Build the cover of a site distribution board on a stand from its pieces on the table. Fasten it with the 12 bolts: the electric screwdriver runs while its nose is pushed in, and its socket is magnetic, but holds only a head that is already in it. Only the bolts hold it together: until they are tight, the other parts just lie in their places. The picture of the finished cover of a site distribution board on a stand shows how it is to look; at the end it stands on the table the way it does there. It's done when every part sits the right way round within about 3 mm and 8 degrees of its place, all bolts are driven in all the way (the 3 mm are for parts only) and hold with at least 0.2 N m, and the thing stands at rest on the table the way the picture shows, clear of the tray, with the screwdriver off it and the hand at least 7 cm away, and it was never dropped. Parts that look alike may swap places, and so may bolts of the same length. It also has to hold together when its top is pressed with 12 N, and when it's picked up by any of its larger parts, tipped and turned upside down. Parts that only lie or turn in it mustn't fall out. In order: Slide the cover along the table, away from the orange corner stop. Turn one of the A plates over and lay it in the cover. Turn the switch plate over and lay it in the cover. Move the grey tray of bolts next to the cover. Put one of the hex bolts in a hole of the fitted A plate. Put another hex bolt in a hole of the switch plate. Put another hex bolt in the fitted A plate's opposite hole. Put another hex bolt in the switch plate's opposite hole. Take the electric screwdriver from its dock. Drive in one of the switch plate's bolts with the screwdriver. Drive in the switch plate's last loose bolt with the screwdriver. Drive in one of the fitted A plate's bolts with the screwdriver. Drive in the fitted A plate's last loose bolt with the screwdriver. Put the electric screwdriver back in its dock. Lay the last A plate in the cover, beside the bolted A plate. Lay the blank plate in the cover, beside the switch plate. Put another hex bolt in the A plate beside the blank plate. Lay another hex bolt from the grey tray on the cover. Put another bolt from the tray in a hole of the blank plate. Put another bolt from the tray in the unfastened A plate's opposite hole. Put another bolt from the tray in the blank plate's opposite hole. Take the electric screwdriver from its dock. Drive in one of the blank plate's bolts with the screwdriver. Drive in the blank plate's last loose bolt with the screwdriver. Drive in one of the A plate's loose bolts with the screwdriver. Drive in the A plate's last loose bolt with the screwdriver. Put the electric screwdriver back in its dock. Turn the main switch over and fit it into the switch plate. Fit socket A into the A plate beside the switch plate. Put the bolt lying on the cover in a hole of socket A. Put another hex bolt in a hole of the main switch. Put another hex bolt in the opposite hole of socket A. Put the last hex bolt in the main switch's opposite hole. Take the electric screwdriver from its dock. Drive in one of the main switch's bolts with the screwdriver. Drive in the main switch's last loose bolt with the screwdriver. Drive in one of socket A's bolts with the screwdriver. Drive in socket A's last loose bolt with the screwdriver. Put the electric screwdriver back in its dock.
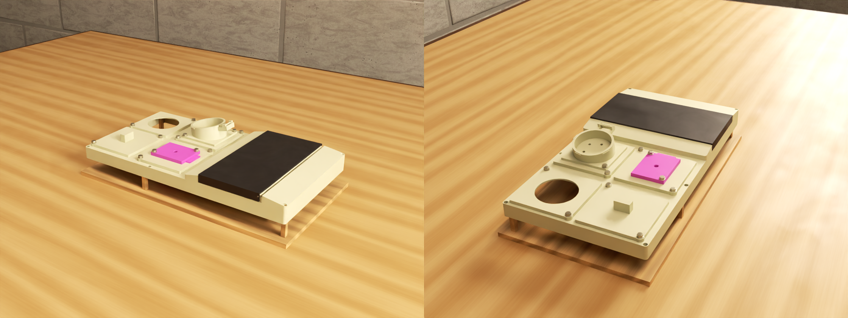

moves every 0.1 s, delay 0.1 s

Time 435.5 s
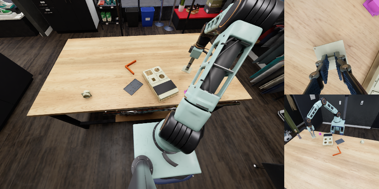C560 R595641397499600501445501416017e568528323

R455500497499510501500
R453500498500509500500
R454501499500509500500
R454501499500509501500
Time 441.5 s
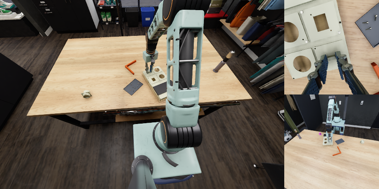C560 R515650395501600501409501459025e527523328

R500494500
R500487499
R500482499
R500482501
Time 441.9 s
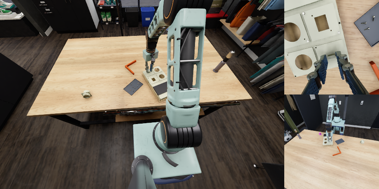C560 R515646395501600501409501459024e527522327

R500489501
hold
R500499500
hold
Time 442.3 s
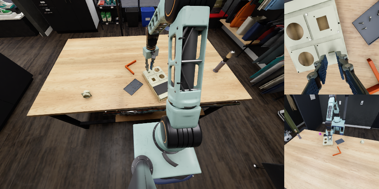C560 R515642395500600501409501459024e528519325

hold
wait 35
R500498500
R500495500500500500503
R498491498500502500500
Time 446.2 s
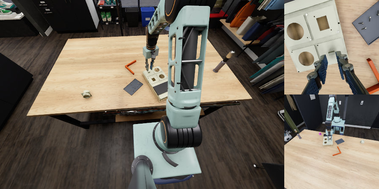C560 R515641395501600501409501459024e528519325

R495488495500504500517
R490492490500509500500
R484497486500515500535
R479504482500519500500
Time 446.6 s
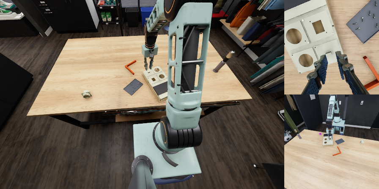C560 R512638392501600501405501468024e526517322

R478507480500520500540
R478508480500521501536
R476507480499522501539
R476508479499522500500
